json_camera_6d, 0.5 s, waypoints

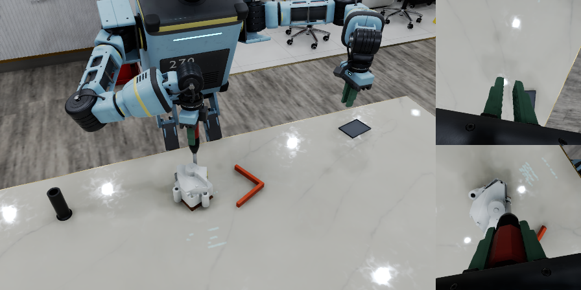R -76 -25 1064, 0 75 67, 19 -65 73, 34. L 428 -145 1130, -1 75 66, -31 -63 71, 15. Camera 910, 0 -75 -67
{"right": {"position": [-0.076, -0.025, 1.064], "rotation": [-0.982, -0.128, 0.138, 0.188, -0.653, 0.733], "gripper": 0.034}, "left": {"position": [0.428, -0.145, 1.130], "rotation": [-0.950, 0.201, -0.239, -0.312, -0.629, 0.712], "gripper": 0.015}}

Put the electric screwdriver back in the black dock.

{"right": {"position": [-0.075, -0.030, 1.060], "rotation": [-0.982, -0.126, 0.139, 0.187, -0.648, 0.739], "gripper": 0.020}, "left": {"position": [0.428, -0.145, 1.129], "rotation": [-0.950, 0.201, -0.239, -0.313, -0.629, 0.712], "gripper": 0.015}}
